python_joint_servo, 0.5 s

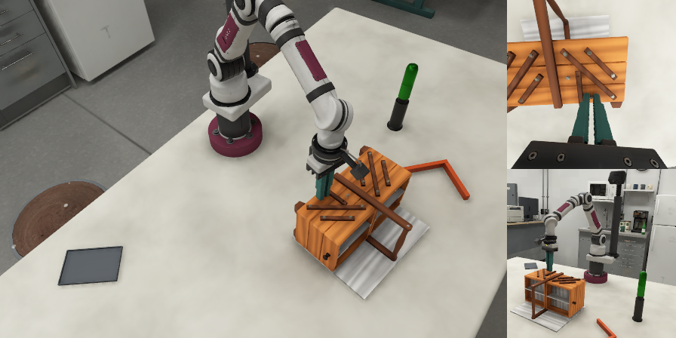R joints 17 27 96 -18 67 160, 397 -124 172, 0 0 -100, -27 -96 0, 6. Camera 645 -603 921, -44 45 -78, 77 64 -6
arm.servo_j([0.303, 0.477, 1.672, -0.315, 1.161, 2.794])
arm.gripper.move(0.006)

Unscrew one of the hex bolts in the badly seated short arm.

arm.gripper.move(0.004)
